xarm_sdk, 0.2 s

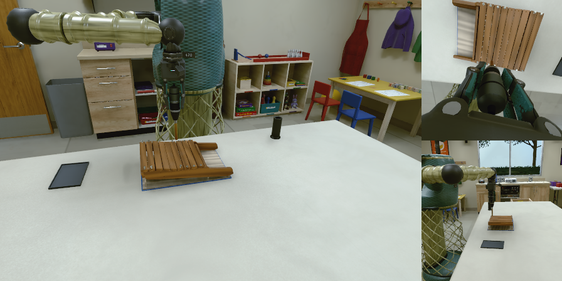R 575 -52 228, 0 0 -100, 6 -100 0, 35. Base. Camera 1463 4 517, -89 8 -45, 8 100 2
arm.set_servo_cartesian([575.3, -52.1, 228.3, -179.9, -0.2, 3.6])
arm.set_gripper_position(267)
base.move(0.0, 0.0, 0.0)

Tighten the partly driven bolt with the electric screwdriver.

arm.set_servo_cartesian([563.8, -55.1, 224.3, -179.9, -0.1, 9.7])
arm.set_gripper_position(192)
